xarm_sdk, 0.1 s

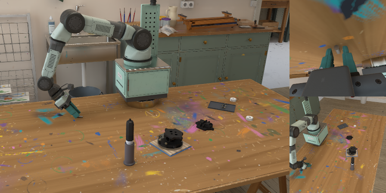R 97 -390 23, 20 61 -77, -95 31 0, 24. Camera 1626 -619 775, -86 34 -39, 35 94 4
arm.set_servo_cartesian([97.4, -389.9, 23.3, -179.9, 40.0, -108.1])
arm.set_gripper_position(213)

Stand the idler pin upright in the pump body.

arm.set_servo_cartesian([97.4, -389.9, 20.2, -179.9, 40.0, -108.1])
